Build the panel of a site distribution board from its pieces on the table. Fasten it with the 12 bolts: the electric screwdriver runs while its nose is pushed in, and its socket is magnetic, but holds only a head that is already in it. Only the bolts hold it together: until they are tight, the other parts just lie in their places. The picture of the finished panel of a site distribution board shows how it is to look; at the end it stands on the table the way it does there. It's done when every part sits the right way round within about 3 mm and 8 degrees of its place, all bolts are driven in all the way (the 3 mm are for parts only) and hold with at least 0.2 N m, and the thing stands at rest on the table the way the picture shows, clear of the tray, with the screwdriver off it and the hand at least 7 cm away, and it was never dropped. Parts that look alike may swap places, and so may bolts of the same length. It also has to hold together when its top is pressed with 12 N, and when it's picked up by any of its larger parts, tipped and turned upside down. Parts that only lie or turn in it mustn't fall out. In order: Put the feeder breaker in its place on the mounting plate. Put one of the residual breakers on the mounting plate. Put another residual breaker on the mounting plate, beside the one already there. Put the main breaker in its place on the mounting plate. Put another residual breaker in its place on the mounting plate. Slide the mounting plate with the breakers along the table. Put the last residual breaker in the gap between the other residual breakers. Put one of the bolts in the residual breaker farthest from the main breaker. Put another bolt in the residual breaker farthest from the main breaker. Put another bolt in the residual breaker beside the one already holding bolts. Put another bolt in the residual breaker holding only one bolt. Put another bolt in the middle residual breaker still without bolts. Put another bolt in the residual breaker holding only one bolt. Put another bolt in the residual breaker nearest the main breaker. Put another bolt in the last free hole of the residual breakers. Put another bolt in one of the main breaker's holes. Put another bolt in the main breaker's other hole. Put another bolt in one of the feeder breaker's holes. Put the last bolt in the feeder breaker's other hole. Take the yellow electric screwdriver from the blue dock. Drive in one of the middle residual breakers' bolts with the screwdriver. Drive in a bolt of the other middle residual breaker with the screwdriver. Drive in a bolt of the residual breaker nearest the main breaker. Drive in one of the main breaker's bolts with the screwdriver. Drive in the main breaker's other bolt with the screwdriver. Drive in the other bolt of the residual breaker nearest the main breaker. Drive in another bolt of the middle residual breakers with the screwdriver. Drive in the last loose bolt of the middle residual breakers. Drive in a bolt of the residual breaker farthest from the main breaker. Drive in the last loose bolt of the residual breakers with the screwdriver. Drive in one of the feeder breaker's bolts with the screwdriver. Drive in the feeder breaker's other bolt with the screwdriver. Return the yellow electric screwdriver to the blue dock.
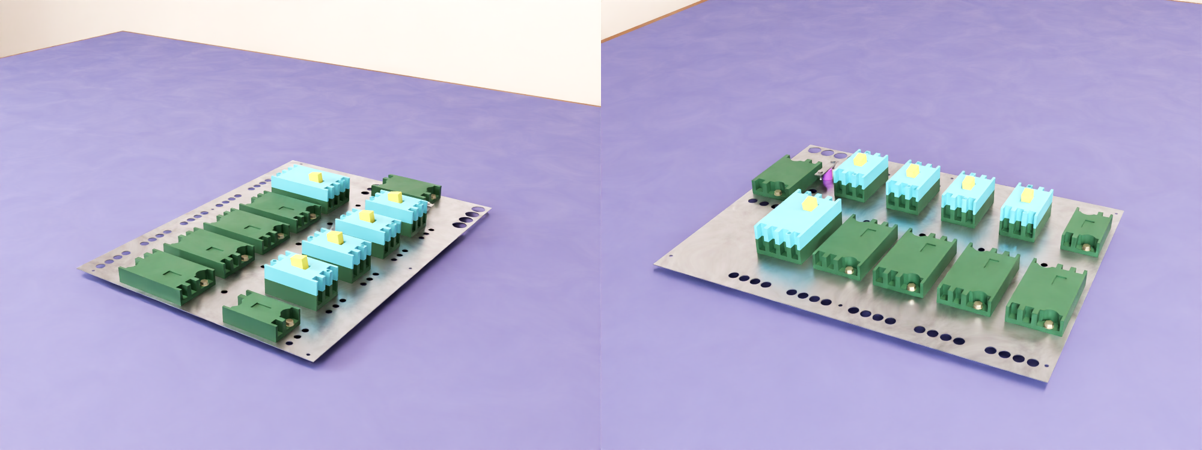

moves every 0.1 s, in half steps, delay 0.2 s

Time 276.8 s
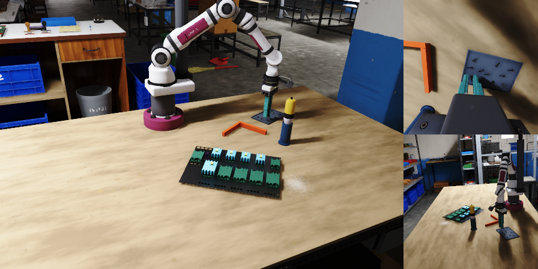C527 R569644579499600498558502582010

hold
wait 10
R500502500
R500506500
R500510500
R500514500
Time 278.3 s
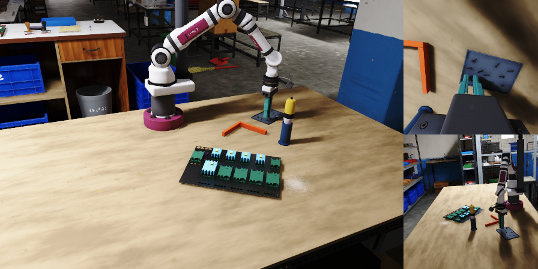C527 R569645579499600499558501582010

R500516500
R500512500
R500506500
hold
hold
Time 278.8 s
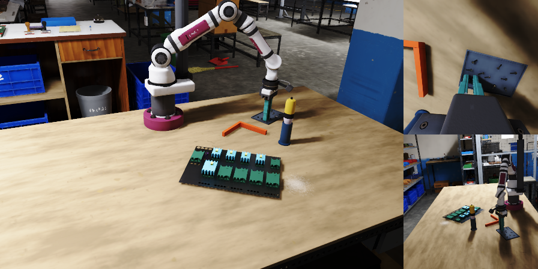C527 R569648579499600499558501582010

hold
hold
R500500500500500500490
hold
hold
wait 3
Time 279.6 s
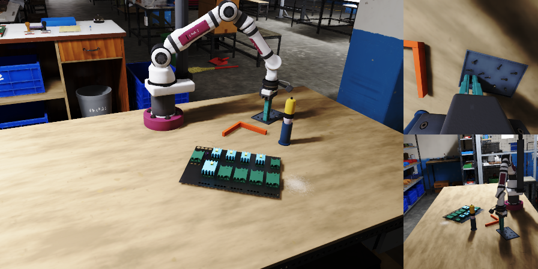C527 R569648579500600499558501582006

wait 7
R500498500
R500496500
R497488497500502500500
R494472489500506500500
R492458475500512500500
R486444458501518502500
R481434443501526502500
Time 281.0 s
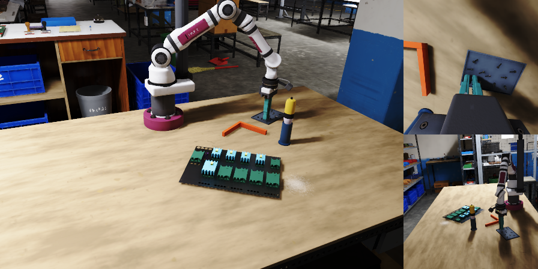C527 R568643577500600499560501580006

R475432432499532503500
R472436425499536503500
R472448419499538503500
R470464411499542503500
R466478406499546503500
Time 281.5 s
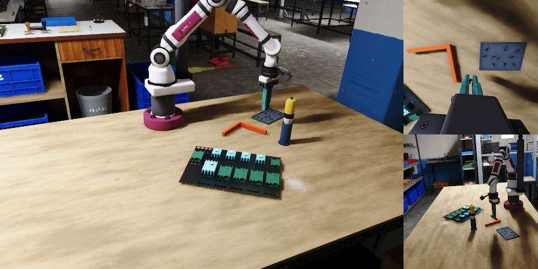C527 R561625558500600500582500557006

R465490402496550501500
R465500402496550501500
R465512404499548503500
R467530410499544503500
R469548415496542501500
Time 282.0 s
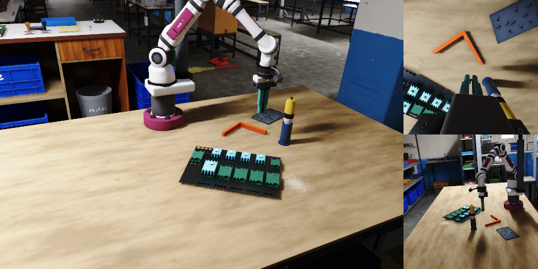C527 R553623536499600500598500521006

R471562421496540501500
R476566430498534501500
R483560443497526499500
R488548458497518499500
R494532477498510501500
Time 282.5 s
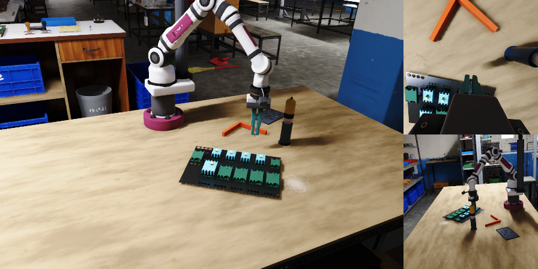C527 R546638514499600501599501483006

R497518491
hold
R500502500
hold
hold
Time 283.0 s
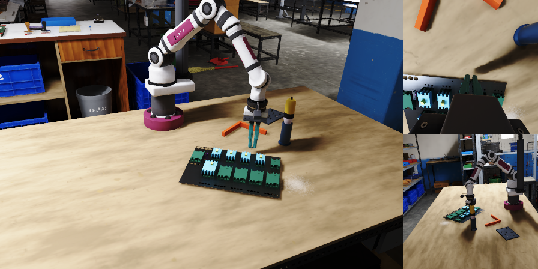C527 R545643511498600500598502479006

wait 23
R499502498
R499504496
R499508490499502498500
R497512486
R497512486500502500500
R499512490
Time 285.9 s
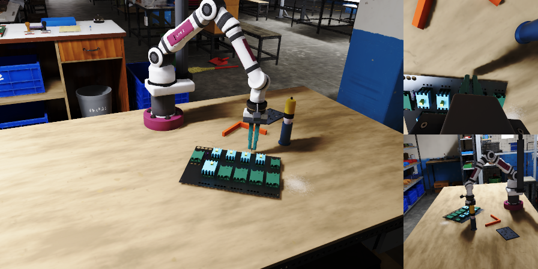C527 R544645509499600500598501478006

R498510494
R499506498
hold
hold
hold
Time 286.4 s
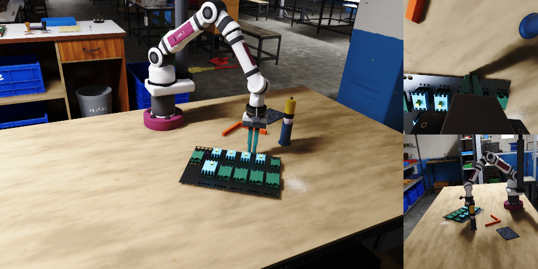C527 R544647508499600500597501478006

hold
hold
R500500500500500500514
R500500500500500500504
hold
hold
